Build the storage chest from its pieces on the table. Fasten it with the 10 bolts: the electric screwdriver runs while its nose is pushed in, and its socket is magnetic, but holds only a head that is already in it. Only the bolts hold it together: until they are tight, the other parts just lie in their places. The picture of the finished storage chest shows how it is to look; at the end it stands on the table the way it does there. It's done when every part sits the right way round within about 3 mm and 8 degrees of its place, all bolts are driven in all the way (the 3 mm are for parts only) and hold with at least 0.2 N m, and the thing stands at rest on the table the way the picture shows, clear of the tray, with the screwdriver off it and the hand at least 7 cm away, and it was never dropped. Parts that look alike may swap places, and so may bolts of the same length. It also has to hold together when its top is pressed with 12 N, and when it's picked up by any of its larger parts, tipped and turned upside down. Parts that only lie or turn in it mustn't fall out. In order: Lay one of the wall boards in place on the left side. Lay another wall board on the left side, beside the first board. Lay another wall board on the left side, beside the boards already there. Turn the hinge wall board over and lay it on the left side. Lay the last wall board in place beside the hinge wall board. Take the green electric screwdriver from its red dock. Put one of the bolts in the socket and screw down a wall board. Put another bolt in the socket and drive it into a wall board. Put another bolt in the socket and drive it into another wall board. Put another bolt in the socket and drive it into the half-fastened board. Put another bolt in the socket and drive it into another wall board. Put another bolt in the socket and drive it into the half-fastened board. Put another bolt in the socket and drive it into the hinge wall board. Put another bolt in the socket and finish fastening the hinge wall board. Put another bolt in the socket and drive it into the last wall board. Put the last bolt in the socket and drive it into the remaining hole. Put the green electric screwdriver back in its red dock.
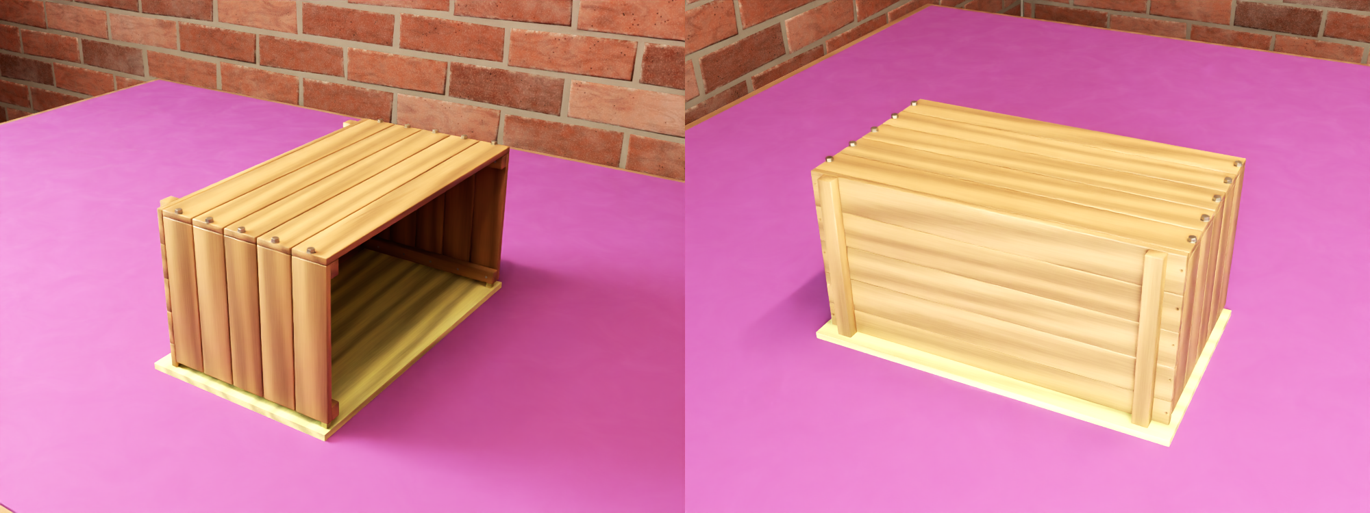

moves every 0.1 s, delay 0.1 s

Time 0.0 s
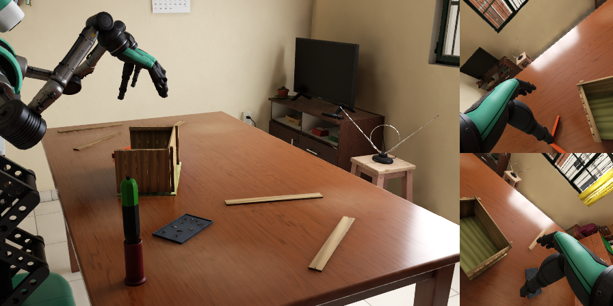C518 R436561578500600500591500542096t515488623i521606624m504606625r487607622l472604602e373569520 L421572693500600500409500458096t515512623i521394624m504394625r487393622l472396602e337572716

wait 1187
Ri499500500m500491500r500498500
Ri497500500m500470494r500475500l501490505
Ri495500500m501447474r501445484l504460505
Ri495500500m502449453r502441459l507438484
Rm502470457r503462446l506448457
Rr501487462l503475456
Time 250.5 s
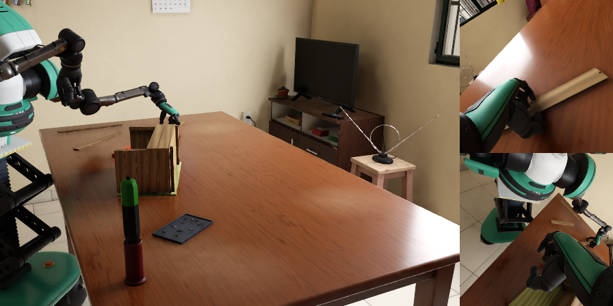C518 R369579617511598483446520582020t516522606i517572607m506543574r490541566l479539560e322556556 L424647804494598482405500531016t517474606i517432607m506456568r490460561l479461555e336606777

Lt501491497i501509497m500500497l500499498
Lm500500497r500499498
Lm500500497l500499499
Lm500499498l500499499
Lr499499499
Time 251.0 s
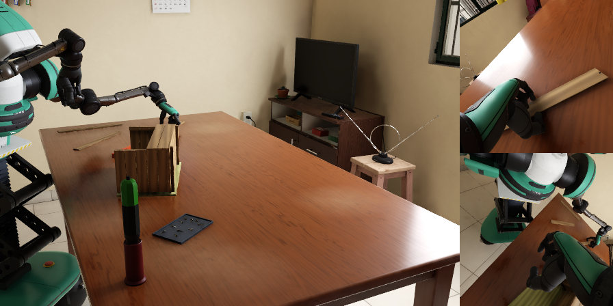C518 R369579616511598483446520582020t516522606i517572607m506543574r490541566l479539560e322556556 L424647804494598482405500531016t517474606i517432607m506456563r491459558l479459552e336606777

Lm500499499l500499499
Lr499499499
Lr500499499
hold
Lr500499499
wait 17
R497500500 L500498500
R491499499 L500491500
R482498499 L501482499
R471498498 L501474495t500491497
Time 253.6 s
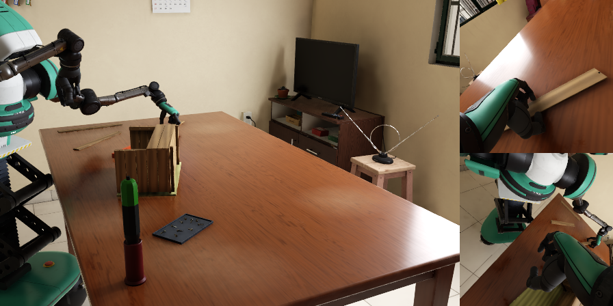C518 R368579616511598483446520582020t516522606i517572607m506543574r490541566l479539560e321556555 L424646804494598482405500531016t517474606i517432607m506455562r490457556l478458551e336606777

R467499498 L500470489500500499500
R473500498 L500470479499499499500
R483499499 L500472470499498499500
R492499500 L500473463499497499500
L499473459499497499500
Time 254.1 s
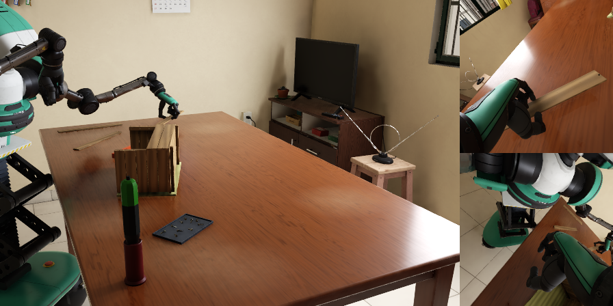C518 R355578616511598483446521582020t516522606i517572607m506543574r490541566l479539560e314557550 L424632796496598482405501530016t517474607i517432607m506455562r490457556l478458551e333607778

L499473459499498499500
R500500500 L499473461499498499500
L500473462499498499500
L501474463498498498500
L500474463498497498500
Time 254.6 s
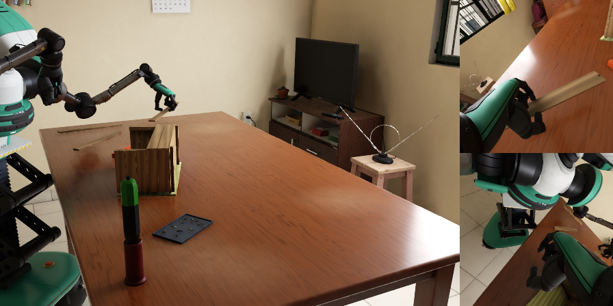C518 R354578616511598483446520582020t516522606i517572607m506543574r490541566l479539560e314557550 L424618775499598481403504525016t517474607i517432607m506455562r490457556l478458551e330611777

L499474463499497499500
L499475462499498499500
L500477461499498499500
L501478461499498498500
L502480461499497498500
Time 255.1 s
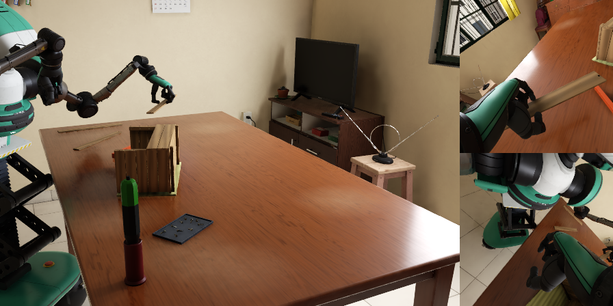C518 R354578616511598483446520582020t516522606i517572607m506543574r490541566l479539560e314557550 L425605755502598480402506521016t517474607i517432607m506455562r490457556l478458551e333609776

L500482460
L499483458499498499500
L500485456499497498500
L502487455499497498500
L500489454498497498500
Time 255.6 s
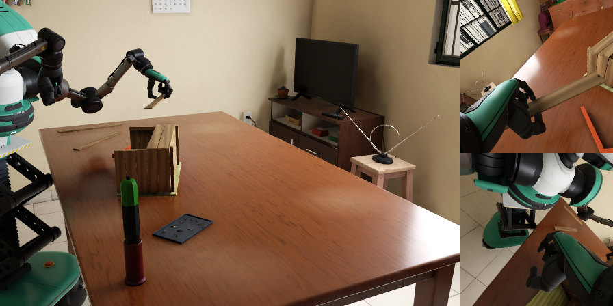C518 R354578616511598483446520582020t516522606i517572607m506543574r490541566l479539560e314557550 L425596734506598480402509516016t517474607i517432607m506455562r490457556l478458551e339604776

L499491453
L500494453499498498500
L501497453499497498500
L500499453499497498500
L500499453499498499500
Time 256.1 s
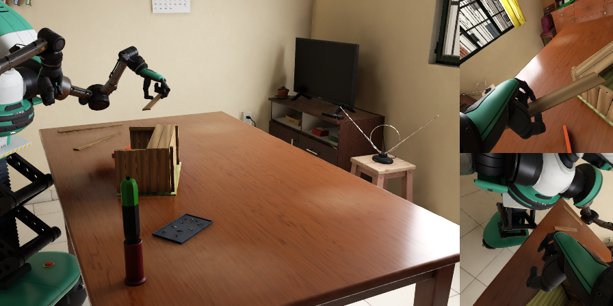C518 R354578616511598483446520582020t516522606i517572607m506543574r490541566l479539560e314557550 L426592710509597479401512511016t517474607i517432607m506455562r490457556l478458551e350600771

L501499453499498498500
L501499453499497498500
L500500454499497498500
L500499454499498499500
L500499454499498499500
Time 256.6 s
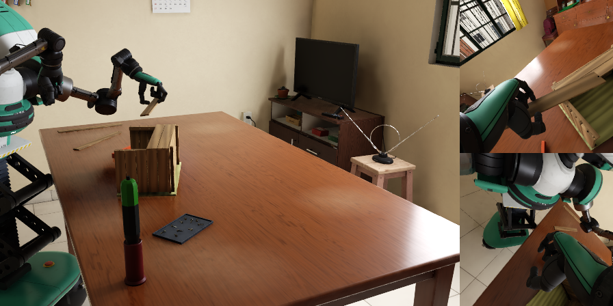C518 R354578616511598483446520582020t516522606i517572607m506543574r490541566l479539560e314557550 L426592685513597478401515506016t517474607i517432607m506455562r490457556l478458551e363602756

L500499454499497498500
L501499455499497498500
L502500455499498498500
L501500454499498498500
L500501454499497498500
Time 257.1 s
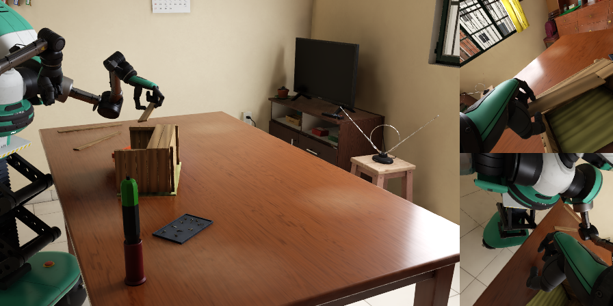C518 R354578616511598483446520582020t516522606i517572607m506543574r490541566l479539560e314557550 L427592661516596478401517501016t517474607i517432607m506455562r490457556l478458551e372602736

L500501454499497498500
L501504456499498498500
L501508461499498498500
L501513469e501498479
L500516483500499499500
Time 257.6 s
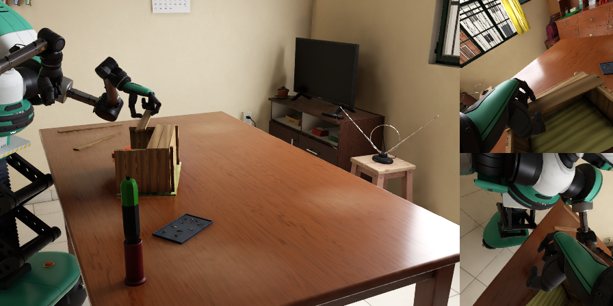C518 R354578616511598483446520582020t516522606i517572607m506543574r490541566l479539560e314557550 L428594638520595477402520497016t517474607i517432607m506455562r490457556l478458551e375600718

L500514494
L499508500
L499502501499500500500
hold
L500499500
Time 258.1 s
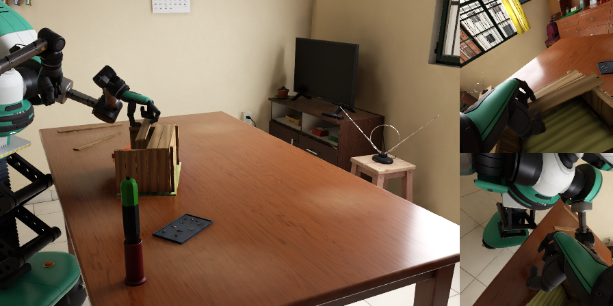C518 R354578616511598483446520582020t516522606i517572607m506543574r490541566l479539560e314557550 L428599634521595477402520496016t517474607i517432607m506455562r490457556l478458551e374601716

hold
hold
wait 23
Lt500491496
hold
hold
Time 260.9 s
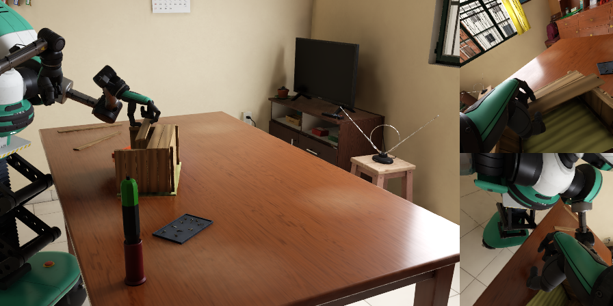C518 R354578616511598483446520582020t516522606i517572607m506543574r490541566l479539560e314557550 L428599634521595477402520496016t516474607i517432607m506455562r490457556l478458551e374602716

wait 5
L499500500
L498506499499500500500
L497512499498500500500
L498516499497499500500
L498517498497499500500
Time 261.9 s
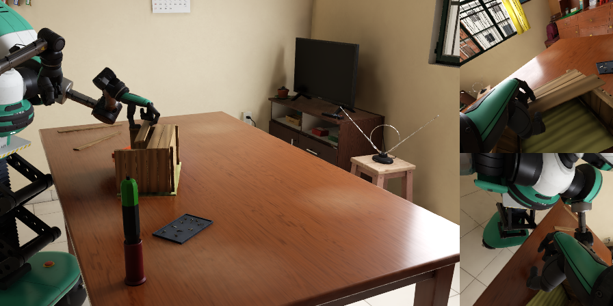C518 R354578616511598483446520582020t516522606i517572607m506543574r490541566l479539560e314557550 L427602633521595476402520496016t516474607i517432607m506455562r490457556l478458551e374603716

L499515499497500500500
L499510500
L500507500
L499505500
L499504500
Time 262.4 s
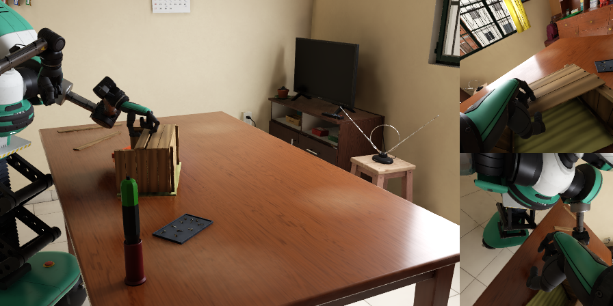C518 R354578616511598483446520582020t516522606i517572607m506543574r490541566l479539560e314557550 L427608633521594472402520494016t516474606i517432607m506455562r490457556l478458551e371608718

L500504500
hold
hold
Lt500492498i502510496
hold
hold
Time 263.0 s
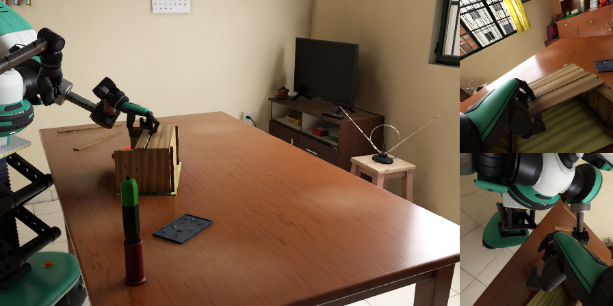C518 R354578616511598483446520582020t516522606i517572607m506543574r490541566l479539560e314557550 L427608633521594472402520494015t517474605i517431608m506455562r490457556l478458551e371608718

hold
hold
hold
hold
hold
hold
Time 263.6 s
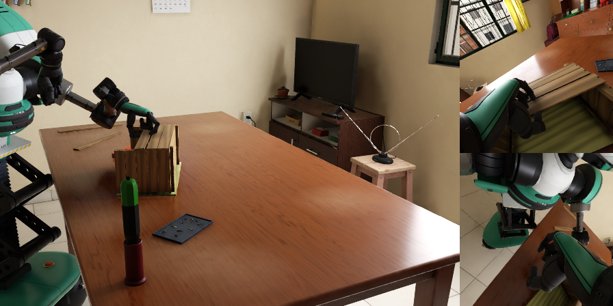C518 R354578616511598483446520582020t516522606i517572607m506543574r490541566l479539560e314557550 L427609633521594472402520494015t517473606i517432608m506455562r490457556l478458551e371608718

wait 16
Lt500493498
hold
hold
Li501510495
hold
Li502510495
hold
hold
hold
hold
hold
hold
hold
hold
hold
hold
L500501501
L501500502
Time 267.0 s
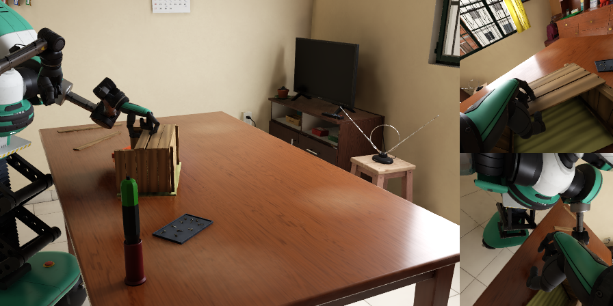C518 R354578616511598483446520582020t516522606i517572607m506543574r490541566l479539560e314557550 L427609633521594472402520494015t517474606i518432607m506455562r490457556l478458551e371608718

hold
L501500502
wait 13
Lt501492498
hold
hold
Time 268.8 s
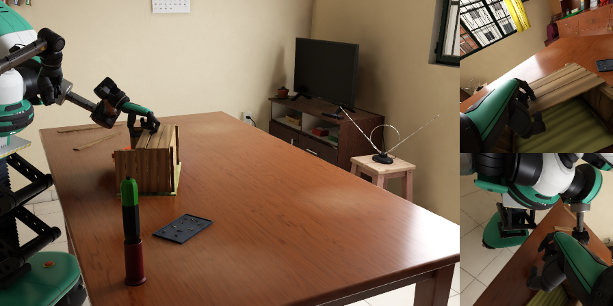C518 R354578616511598483446520582020t516522606i517572607m506543574r490541566l479539560e314557550 L427609633521594472402520494015t517474606i518432607m506455562r490457556l478458551e371608719

hold
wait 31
Lt501494498i501507497
Lt500496499i500505498
Lt500498500i500504499
Lt500499500i500503499m500500501r500500501l500500501
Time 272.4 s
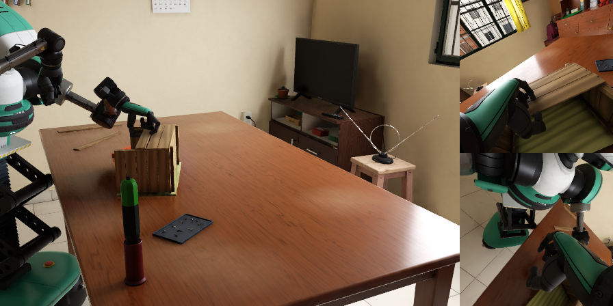C518 R354578616511598483446520582020t516522606i517572607m506543574r490541566l479539560e314557550 L427609633521594472402520494015t517474606i518432607m506455562r490457556l478458551e371608719

Li500502499m500501502r500500502l500501502
Lm500501504r500501503l501501503
Lt500499500i500501500m500500502r500500501l501501501
Lt500500501i500501500m500499499r500500499l500499499
Lt500501500i500499500m500499497l500500499
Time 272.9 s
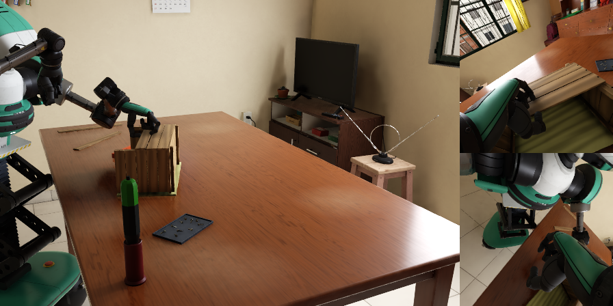C518 R354578616511598483446520582020t516522606i517572607m506543574r490541566l479539560e314557550 L427609633521594472402520494015t517474606i517432607m506455566r490458558l479459553e371608719

Lt500502500i500498500r500500498l500499499
Lt500503500i500497500
hold
hold
hold
hold
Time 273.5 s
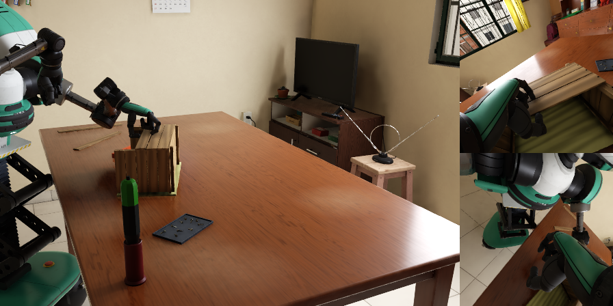C518 R354578616511598483446520582020t516522606i517572607m506543574r490541566l479539560e314557550 L427609633521594472402520494021t517478607i517429607m506455563r490458556l478458552e371608719

L501500500
L502500500
L502500500
L502500500
L502500500
L502500500
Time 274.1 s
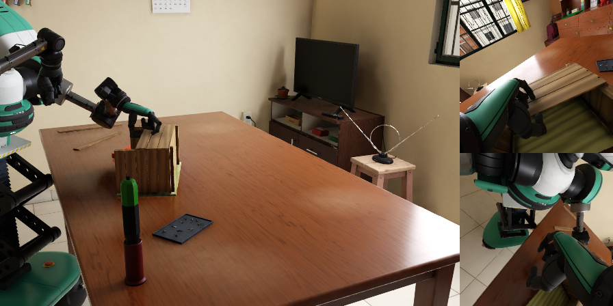C518 R354578616511598483446520582020t516522606i517572607m506543574r490541566l479539560e314557550 L428609633521594472402520494020t517478607i517430607m506455563r490458556l478458552e371608719

hold
L501500500i499498501
L501500500
L500500500
L498500500
L496500500
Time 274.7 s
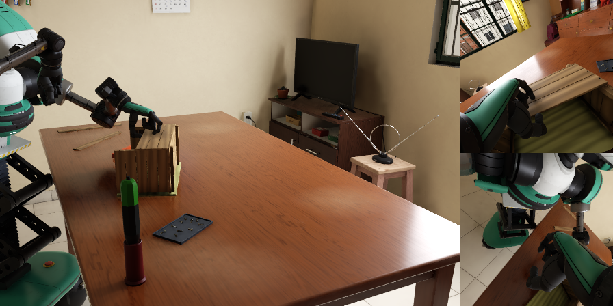C518 R354578616511598483446520582020t516522606i517572607m506543574r490541566l479539560e314557550 L428609633521594472402520494021t517478607i517428607m506455563r490458556l478458552e371608719

hold
hold
Li500501500
hold
hold
Li501502500
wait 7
Li500501499
Li499501499
hold
hold
Li500502500
hold
hold
hold
hold
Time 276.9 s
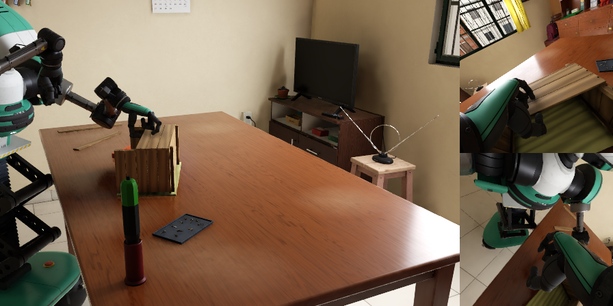C518 R354578616511598483446520582020t516522606i517572607m506543574r490541566l479539560e314557550 L428609633521594472402520494021t517478607i517429607m506455563r490458556l478458552e371608719

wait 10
Li501502500
hold
hold
hold
hold
hold
Li500502500
hold
hold
hold
Li500502499
hold
hold
Li500502499
hold
hold
Li500499501m500501502r500500502l500501501
hold
hold
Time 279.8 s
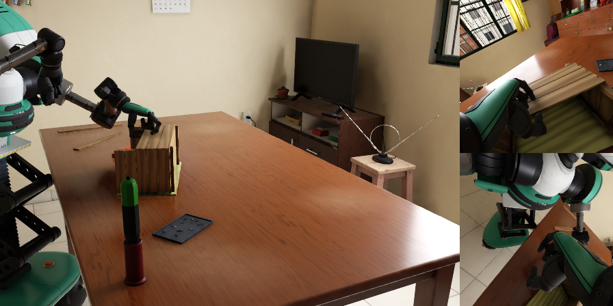C518 R354578616511598483446520582020t516522606i517572607m506543574r490541566l479539560e314557550 L427609633521594472402520494020t517478607i517430607m506455563r490458556l478458552e371608719

Lm500500502r500501501l500500501
hold
Li500499500
hold
Li499499500
L500500500
hold
Li500499501
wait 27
Li500499500
hold
hold
hold
hold
hold
hold
hold
hold
Li499500501
hold
hold
hold
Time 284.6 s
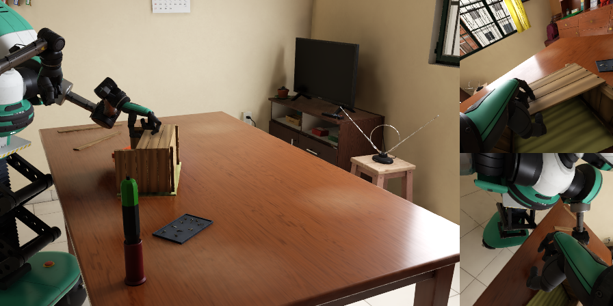C518 R354578616511598483446520582020t516522606i517572607m506543574r490541566l479539560e314557550 L427609633521594472402520494020t517478607i517429607m506456566r490459559l478459553e371608719

hold
hold
hold
hold
Li500499500
hold
hold
hold
hold
hold
hold
hold
Li500500501
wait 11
Li500499500
hold
hold
hold
hold
hold
hold
hold
Li499500500
hold
hold
hold
Li500500501
hold
hold
hold
hold
hold
hold
hold
L500498500
L500494500
L500486500t499504500i499496500m500500501r500500502l500501501
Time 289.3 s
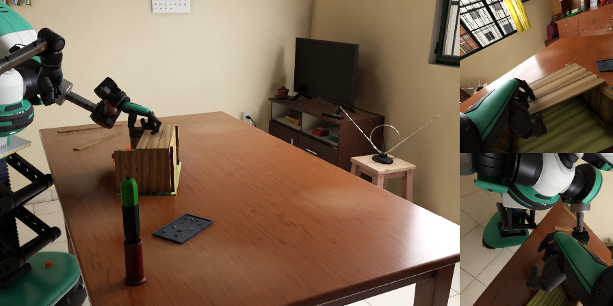C518 R354578616511598483446520582020t516522606i517572607m506543574r490541566l479539560e314557550 L427609633521594472402520494020t517478607i517429608m506456566r490459559l478459553e371608719

L500477500m500501504r500501504l500502503
L499472500m500501505r500501505l500501504e507484495
L498471499m500500505r500501505l501501504
L499473499m500500504l501500503
L500479499m500500503r500500502
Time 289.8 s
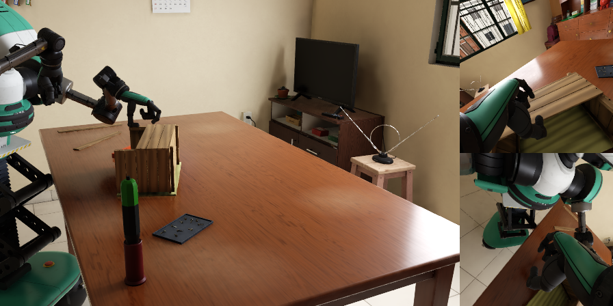C518 R354578616511598483446520582020t516522606i517572607m506543574r490541566l479539560e314557550 L427598633521594472402520494026t516481607i516425608m506456571r490460564l478460557e374602716

L500487500l500500501
L500494500
hold
hold
hold
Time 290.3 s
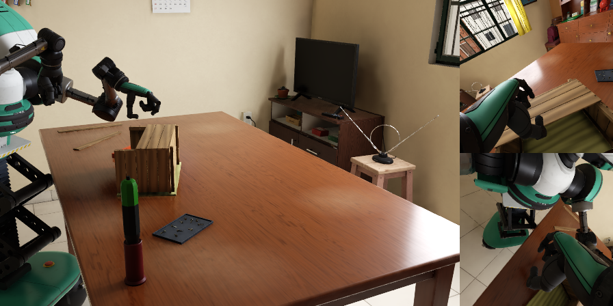C518 R354578616511598483446520582020t516522606i517572607m506543574r490541566l479539560e314557550 L427591633521594472402520494026t516481607i516425608m506456574r490460566l479461559e375599714

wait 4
B499499506
B497496519
B494492536
B492489551
B490487562
B489486569
